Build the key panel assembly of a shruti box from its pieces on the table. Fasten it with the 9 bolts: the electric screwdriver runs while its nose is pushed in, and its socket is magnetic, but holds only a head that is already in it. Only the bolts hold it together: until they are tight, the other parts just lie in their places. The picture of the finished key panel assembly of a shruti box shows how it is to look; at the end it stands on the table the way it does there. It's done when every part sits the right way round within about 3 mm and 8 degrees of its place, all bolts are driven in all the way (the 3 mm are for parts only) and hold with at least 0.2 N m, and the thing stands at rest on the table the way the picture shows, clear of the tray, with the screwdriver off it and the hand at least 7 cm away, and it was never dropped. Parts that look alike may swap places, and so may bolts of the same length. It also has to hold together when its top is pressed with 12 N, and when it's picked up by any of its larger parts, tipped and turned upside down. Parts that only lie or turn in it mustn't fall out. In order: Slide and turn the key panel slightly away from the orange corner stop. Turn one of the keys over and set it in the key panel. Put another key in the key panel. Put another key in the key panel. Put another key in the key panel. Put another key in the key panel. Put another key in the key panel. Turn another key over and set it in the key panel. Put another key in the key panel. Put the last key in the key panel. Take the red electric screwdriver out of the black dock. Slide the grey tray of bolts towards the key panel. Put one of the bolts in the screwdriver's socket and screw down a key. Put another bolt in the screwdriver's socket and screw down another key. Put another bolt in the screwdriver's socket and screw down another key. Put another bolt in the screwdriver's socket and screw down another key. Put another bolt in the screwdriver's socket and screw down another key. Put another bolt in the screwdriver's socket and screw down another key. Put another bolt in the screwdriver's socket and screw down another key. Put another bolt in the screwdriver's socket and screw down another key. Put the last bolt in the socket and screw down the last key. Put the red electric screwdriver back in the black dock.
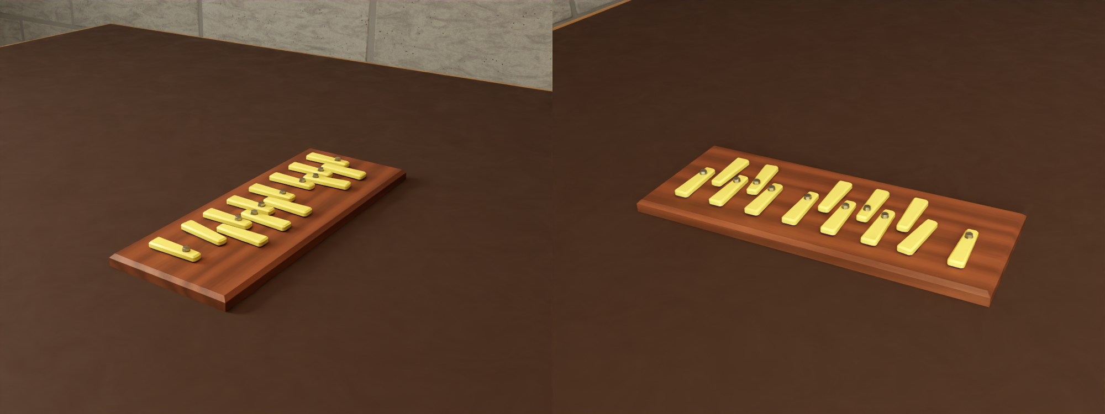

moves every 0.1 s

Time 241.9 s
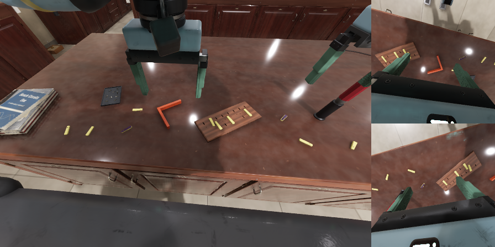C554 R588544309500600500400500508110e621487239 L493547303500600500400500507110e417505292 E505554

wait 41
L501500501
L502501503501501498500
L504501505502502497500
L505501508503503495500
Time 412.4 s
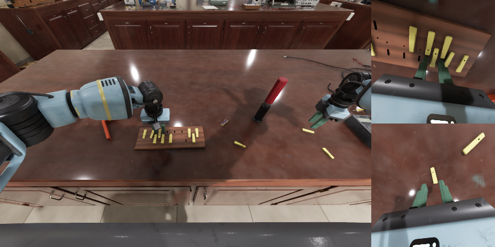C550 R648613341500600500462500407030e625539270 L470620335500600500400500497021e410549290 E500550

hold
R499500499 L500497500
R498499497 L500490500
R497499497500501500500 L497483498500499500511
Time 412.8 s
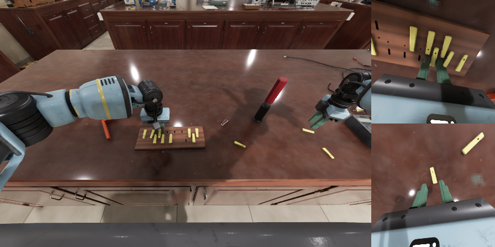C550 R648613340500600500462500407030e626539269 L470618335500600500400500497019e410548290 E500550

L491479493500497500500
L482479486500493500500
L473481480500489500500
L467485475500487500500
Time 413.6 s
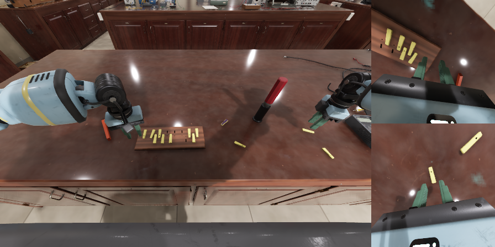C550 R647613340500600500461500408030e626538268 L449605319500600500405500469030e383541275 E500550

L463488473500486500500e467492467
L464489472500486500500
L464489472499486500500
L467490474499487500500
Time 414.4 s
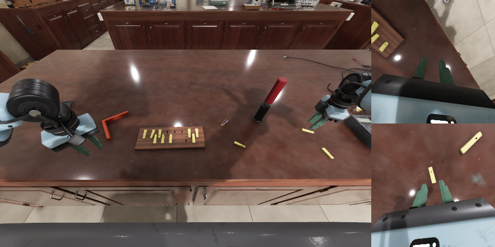C550 R647613340500600500461500408030e626538269 L422596298500600500422500437030e363538248 E500550

L496499497
hold
L500500500
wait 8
R500501500
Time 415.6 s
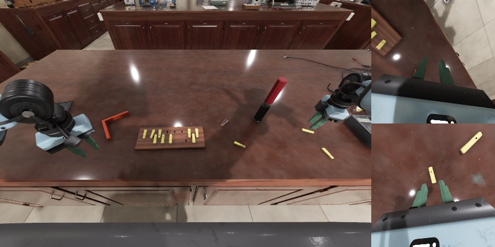C550 R647613340500600500461500408030e626538269 L420596296500600500424500435030e362538246 E500550

R500506500
R500511500
R500515500
R500516500
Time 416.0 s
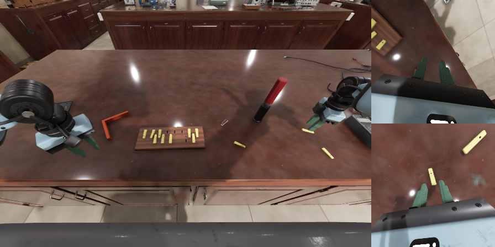C550 R648617340500600500461500408030e626541269 L420596296500600500424500435030e362538246 E500550

R500514500
R500511500
R500508501
R500507500
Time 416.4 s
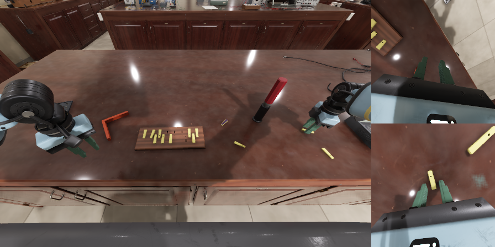C550 R648622340500600500461500408030e624544270 L420596296500600500424500435030e362538246 E500550

hold
hold
R500500500500500500495
R500500500
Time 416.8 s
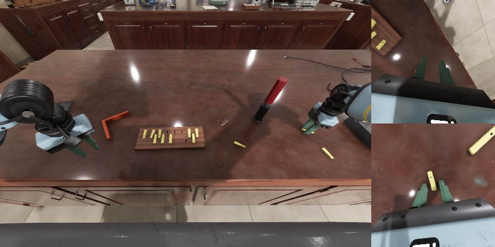C550 R647623340500600500461500408030e624544271 L420596296500600500424500435030e362538246 E500550

R500500500500499500495
R500500500500499500495
R500500500500500500495
R500500500500501500495
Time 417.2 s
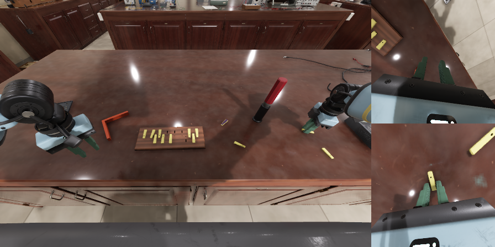C550 R647623340500600500462500408018e624544271 L420596296500600500424500435030e362538246 E500550

R500500500500500500495
R500500500500500500495
hold
R500500500500500500497
R500500500500500500497
R500500500500500500497
R500500500500500500497
R500500500500500500497
R500500500500500500497
R500500500500500500497
R500500500500500500497
R500500500500500500497
R500500500500500500497
R500500500500500500497
R500500500500500500497
R500500500500500500497
R500500500500500500497
R500500500500500500497
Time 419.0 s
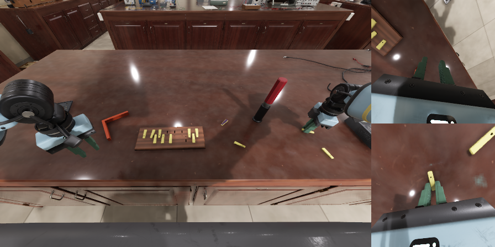C550 R647623340500600500461500408012e624544271 L420596296500600500424500435030e362538246 E500550

R500498500500500500497
R500491500500500500497
R498483499500499500497
R490479496500496500497
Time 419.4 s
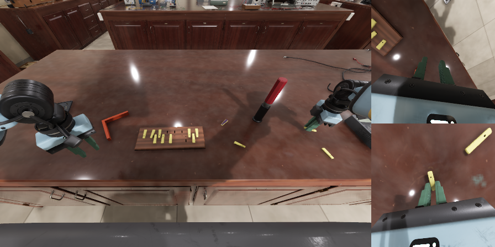C550 R647618340500600500463500407012e626542269 L420596296500600500424500435030e362538246 E500550

R479480492500491500497
R466486486500486500497
R456493482500482500497
R452498480500480500497
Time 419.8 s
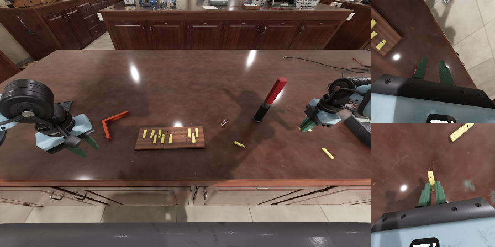C550 R631613334500600501484501401012e632535261 L420596296500600500424500435030e362538246 E500550

R452500481500480500505
R452500482499480501500
R451500483499479501500
R449501486499479500500
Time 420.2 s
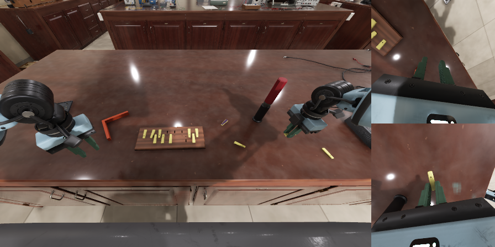C550 R610613326500600500515500401012e635533257 L420596296500600500424500435030e362538246 E500550

R448500490500479500500
R449500495500478501500
R449501499500478501500
R448501499500478500500
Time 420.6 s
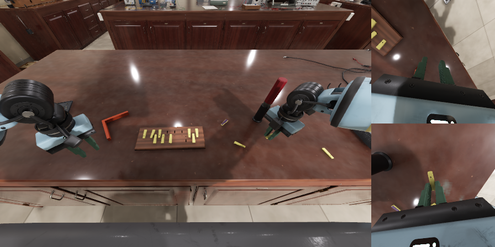C550 R588613324500600500546500411012e631533263 L420596296500600500424500435030e362538246 E500550

R448499499500478500500
R448499499500479500500e477495525
R448500500500479500500
R449500500500478500500
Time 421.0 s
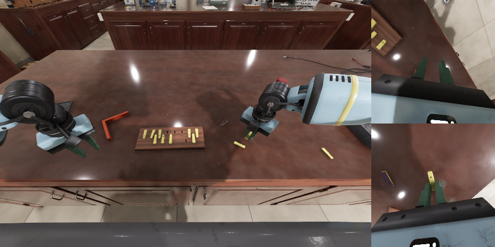C550 R565614323500600500572500431012e621532274 L420596297500600500424500435030e362538246 E500550

R449500500500478501500
R448499500500478501500e467498524
R447500500500479500500
R448500500500479500500
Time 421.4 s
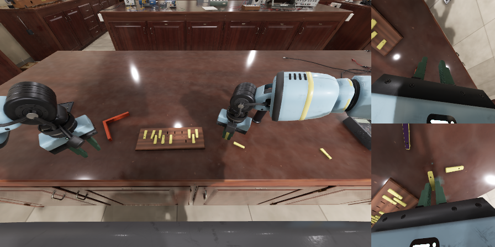C550 R545615324500600500589500454012e606533285 L420598297500600500424500435030e362539247 E500550

R449502499500479500500
R451500501500479501500
R454500500500480501500e462502515
R458500500500482500500
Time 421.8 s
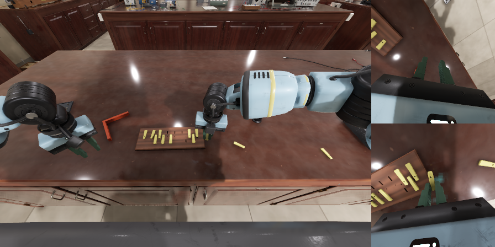C550 R522614323500600500599500488012e590534292 L420597297500600500424500435030e362538246 E500550

R461500500501484500500
R465500500500486500500
R469502500500487500500
R474504500500489501500
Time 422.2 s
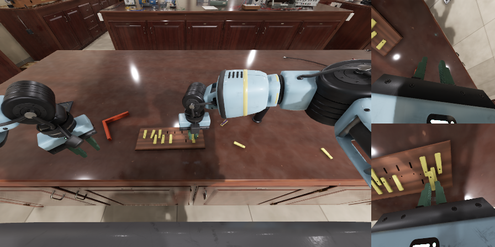C550 R507615323500600500600500509012e576535296 L420597297500600500424500435030e362539246 E500550

R479507500500491501500
R487510501500494500500
R493511501501497500500
R498511500
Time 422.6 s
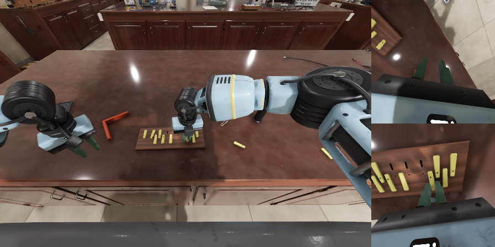C550 R502619323500600500599500516012e570539296 L420597297500600500424500435030e362539246 E500550

R500508500
R500504500500500500500
hold
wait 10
R499501500
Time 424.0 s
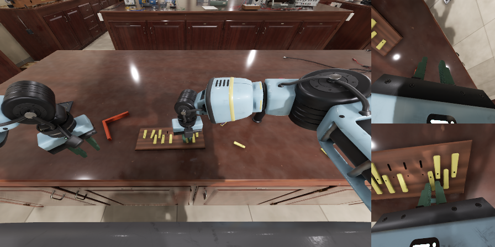C550 R502621323500600500599500516012e570540296 L420597297500600500424500435030e362539246 E500550

R499503500
R499503500
R500503500
R500500500
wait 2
